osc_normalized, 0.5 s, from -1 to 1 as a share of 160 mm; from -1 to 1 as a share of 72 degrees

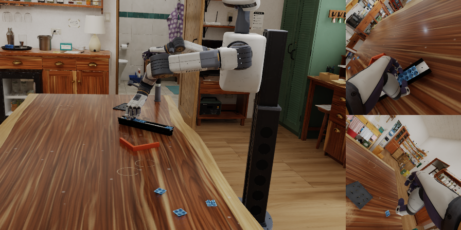R 560 -381 270, 46 -14 -88, 89 3 46, 26, tips 16 19 106, 17 76 107, 6 44 74, -10 40 66, -21 39 60. L 563 67 35, 2 -1 -100, -41 -91 0, 12, tips 17 -28 106, 18 -65 107, 6 -45 65, -10 -43 58, -22 -42 52. Base. Camera 229 1787 574, 7 -96 -28, -99 -9 5

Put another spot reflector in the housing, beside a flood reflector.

[0.000, 0.000, 0.000, 0.000, 0.000, 0.000, 0.45, 0.000, 0.000, 0.000, 0.000, 0.000, 0.000, 0.000, 0.000, 0.000, 0.000, 0.000, 0.000, 0.000, 0.000, 0.000, 0.002, 0.005, -0.004, 0.000, 0.000, 0.000, 0.80, -0.004, 0.015, 0.007, 0.000, -0.009, 0.004, 0.000, 0.000, 0.000, 0.000, 0.000, 0.000, 0.000, 0.000, 0.000, 0.000, 0.000, 0.000]
